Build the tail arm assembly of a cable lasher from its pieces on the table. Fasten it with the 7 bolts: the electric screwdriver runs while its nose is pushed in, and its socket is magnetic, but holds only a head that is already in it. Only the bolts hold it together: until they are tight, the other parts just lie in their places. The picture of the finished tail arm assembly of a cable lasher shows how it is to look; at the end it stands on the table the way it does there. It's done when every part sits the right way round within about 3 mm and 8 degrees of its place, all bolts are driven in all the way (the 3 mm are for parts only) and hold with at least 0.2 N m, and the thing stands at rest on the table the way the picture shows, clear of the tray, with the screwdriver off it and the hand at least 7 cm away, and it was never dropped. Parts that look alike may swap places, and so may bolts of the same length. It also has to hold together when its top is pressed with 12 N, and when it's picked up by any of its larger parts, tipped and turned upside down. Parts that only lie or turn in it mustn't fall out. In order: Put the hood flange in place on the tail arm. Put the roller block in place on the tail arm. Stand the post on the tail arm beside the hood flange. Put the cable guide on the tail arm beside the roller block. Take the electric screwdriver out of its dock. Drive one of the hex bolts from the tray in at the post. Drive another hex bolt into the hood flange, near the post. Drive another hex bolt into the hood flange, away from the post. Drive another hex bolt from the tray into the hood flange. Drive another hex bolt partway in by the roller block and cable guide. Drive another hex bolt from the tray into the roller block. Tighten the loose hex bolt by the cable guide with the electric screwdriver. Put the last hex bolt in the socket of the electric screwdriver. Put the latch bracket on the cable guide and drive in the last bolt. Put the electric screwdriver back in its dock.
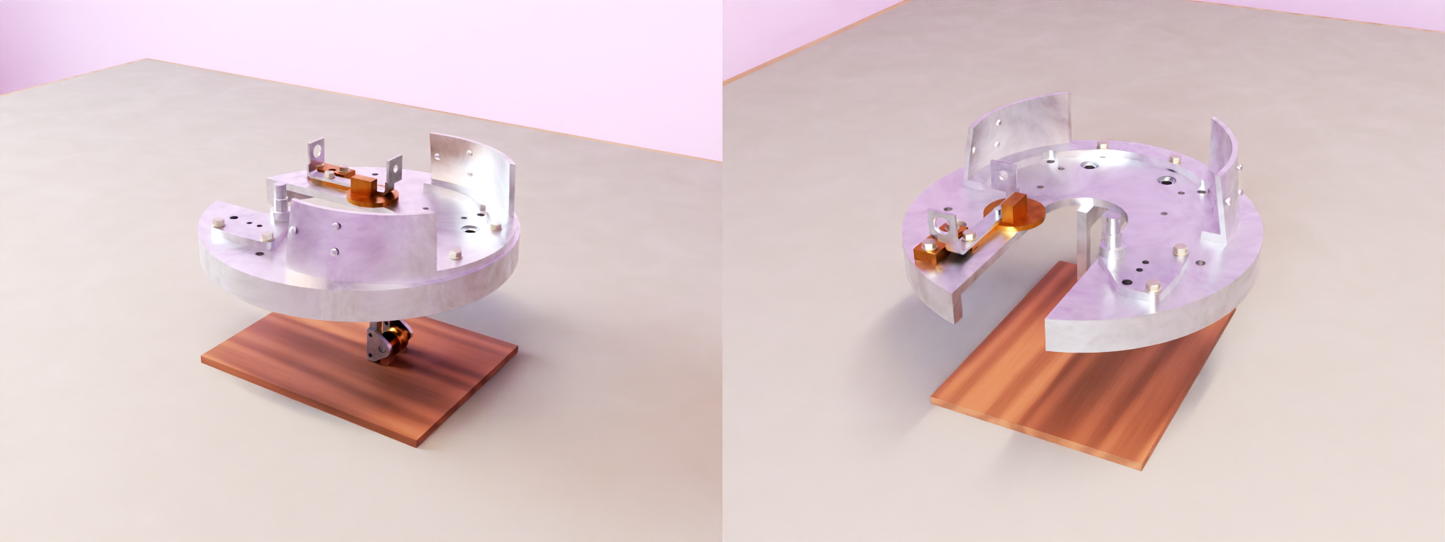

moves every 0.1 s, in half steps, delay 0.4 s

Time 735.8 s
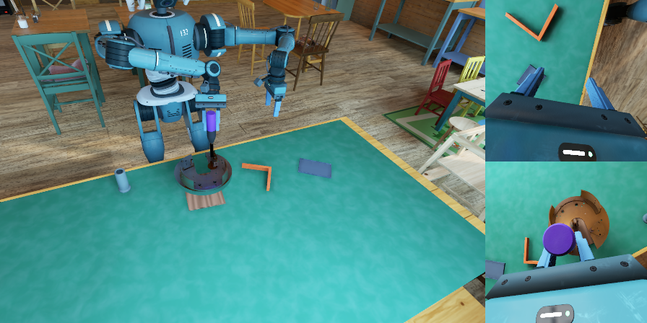C541 R480653471503582443400498492035e411587477 L539652518498600500468499595082e554603592

hold
hold
hold
hold
hold
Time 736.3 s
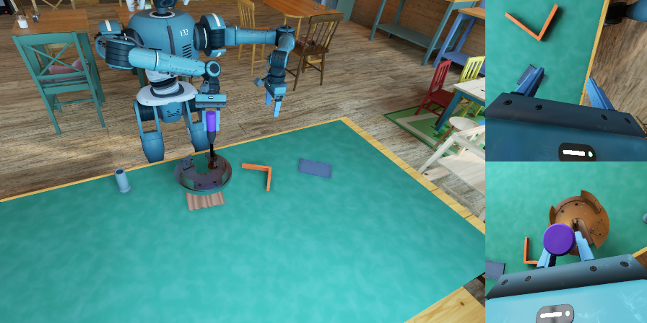C541 R480653471503582443400498492035e411587477 L539652518498600500468499595082e554603592

hold
hold
hold
hold
hold
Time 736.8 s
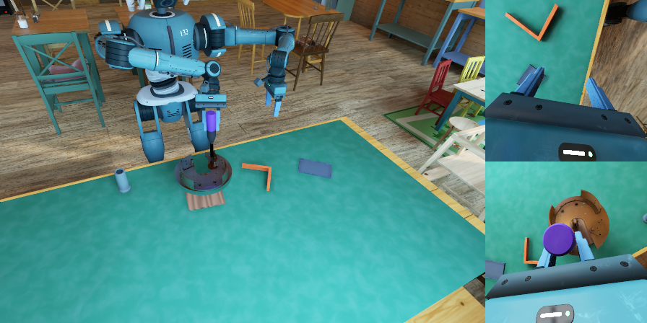C541 R480653471503582443400498492035e411587477 L539652518498600500468499595082e554603592

hold
hold
hold
hold
hold
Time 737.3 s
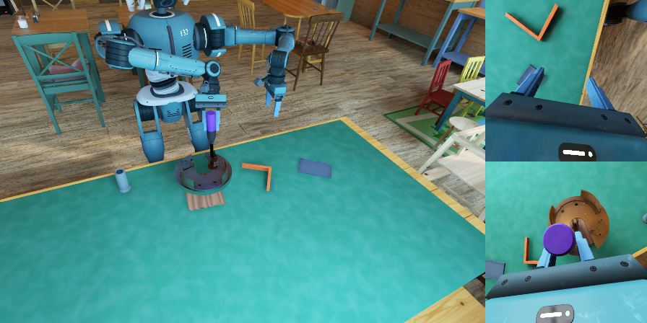C541 R480653471503582443400498492035e411587477 L539652518498600500468499595082e554603592

R498508499
R498506499
R496504498
R496504498
hold
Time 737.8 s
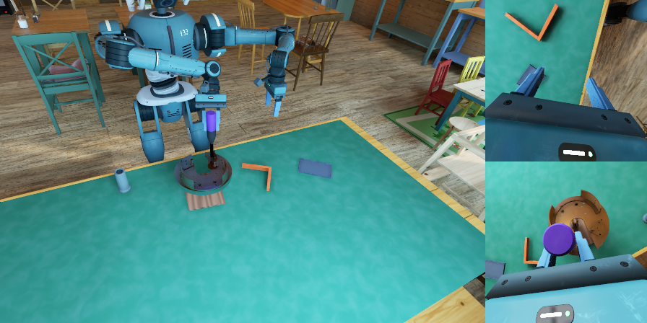C541 R480653471503582443400498492035e411587477 L539652518498600500468499595082e554603592

R498504499
hold
R498502499
hold
hold
